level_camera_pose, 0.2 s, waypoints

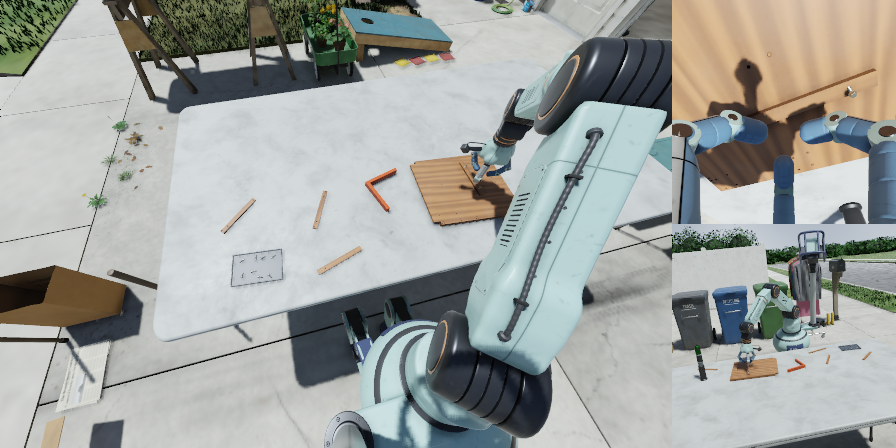R 494 597 508, 12 99 1, 65 -8 76, 30, tips 0 -23 133, 20 11 133, -20 11 133. Base. Head -14 62. Camera 650, 0 88 47, 100 0 0
R624649377512599501565492576030t500500500i500500500m500500500 B500500500 E500500

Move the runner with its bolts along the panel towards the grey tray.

R623650381501600500598499522040t500495500i505502500m495502500 E499499
